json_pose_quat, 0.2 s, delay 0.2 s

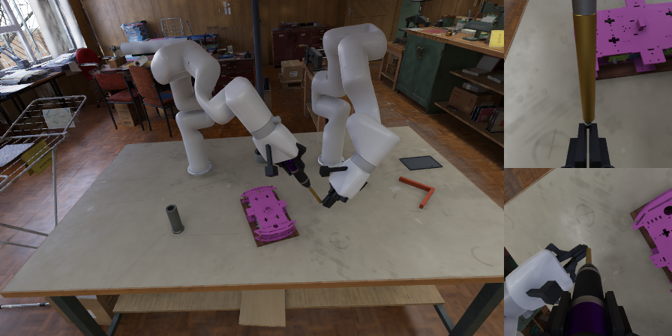R 516 88 291, -8 51 -86, -36 -82 -45, 31. L 498 212 131, 11 -58 -81, -99 -15 -2, 2. Camera 1165 10 724, -83 -6 -55, -2 100 -8
{"right": {"position": [0.516, 0.088, 0.291], "rotation": [0.253, -0.949, 0.168, 0.086], "gripper": 0.031}, "left": {"position": [0.498, 0.212, 0.131], "rotation": [0.196, 0.720, -0.620, 0.242], "gripper": 0.002}}

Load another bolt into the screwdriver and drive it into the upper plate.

{"right": {"position": [0.517, 0.088, 0.292], "rotation": [0.254, -0.949, 0.168, 0.086], "gripper": 0.000}, "left": {"position": [0.498, 0.211, 0.134], "rotation": [0.196, 0.720, -0.620, 0.241], "gripper": 0.000}}
